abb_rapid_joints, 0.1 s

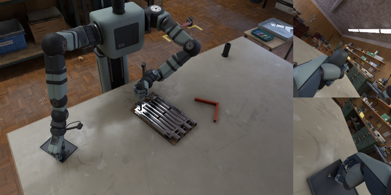R joints 128 34 -23 103 5 19 6, 438 -528 5, -1 0 -100, 69 -73 -1, 0, tips 15 33 90, 17 44 92, 5 36 57, -8 34 51. L joints 81 13 48 112 -68 32 -36, 422 -147 193, 0 -99 12, -100 -1 -10, 0, tips 31 -55 85, 16 -28 62, 5 -27 61, -7 -24 57. Torso joints 656. Base. Camera 1101 -506 939, -59 38 -71, 54 84 1
T_ROB_R: MoveAbsJ [128.4,34.2,-23.2,103.5,4.6,19.2,6.0], vmax, fine, tool0;
T_ROB_R: g_MoveTo 0.0;
T_ROB_R: Set_thumb [14.9,32.9,90.0];
T_ROB_R: Set_index [16.6,43.6,91.7];
T_ROB_R: Set_middle [5.2,36.4,57.1];
T_ROB_R: Set_ring [-8.5,34.2,50.8];
T_ROB_L: MoveAbsJ [80.8,12.9,47.5,111.8,-68.2,32.2,-36.0], vmax, fine, tool0;
T_ROB_L: g_MoveTo 0.0;
T_ROB_L: Set_thumb [30.6,-54.9,85.4];
T_ROB_L: Set_index [16.1,-28.1,62.0];
T_ROB_L: Set_middle [4.6,-27.2,61.3];
T_ROB_L: Set_ring [-7.4,-24.0,56.7];
Set_torso [655.6];
Set_base [0.0,0.0,0.0];

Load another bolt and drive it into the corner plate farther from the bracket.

T_ROB_R: MoveAbsJ [129.9,33.7,-23.9,104.1,4.7,18.6,5.9], vmax, fine, tool0;
T_ROB_R: Set_thumb [15.4,36.3,87.7];
T_ROB_R: Set_index [17.1,40.2,89.2];
T_ROB_R: Set_middle [5.2,36.4,54.1];
T_ROB_R: Set_ring [-8.5,34.2,49.4];
T_ROB_L: MoveAbsJ [81.0,12.9,47.5,112.0,-68.0,32.4,-36.1], vmax, fine, tool0;
T_ROB_L: Set_thumb [28.5,-61.0,81.3];
T_ROB_L: Set_index [19.1,-37.1,44.0];
T_ROB_L: Set_middle [5.0,-37.2,46.3];
T_ROB_L: Set_ring [-8.2,-36.2,45.0];
Set_base [0.0,0.1,0.0];
